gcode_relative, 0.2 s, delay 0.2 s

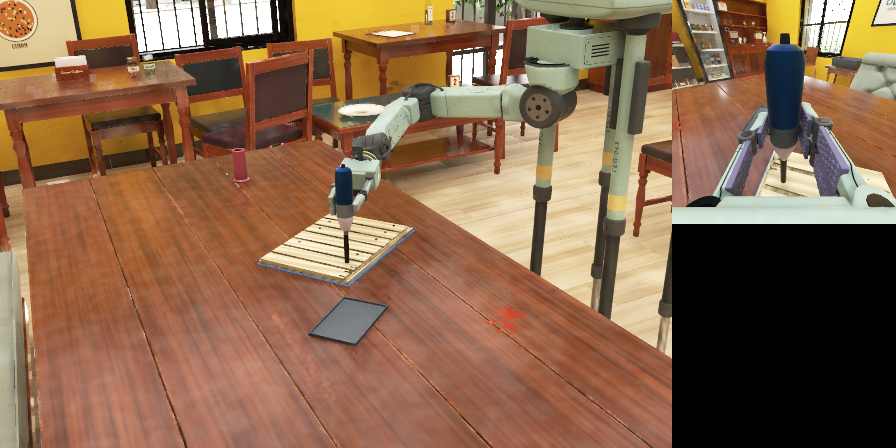R 842 114 153, 64 74 -19, 76 -65 1, 37. Base. Camera 1398 1373 690, -36 -85 -39, -91 41 -5

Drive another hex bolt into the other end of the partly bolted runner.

G91 G1 X0.7 Y0.8 Z8.8 A0.0 B0.0 C0.0 S19.8
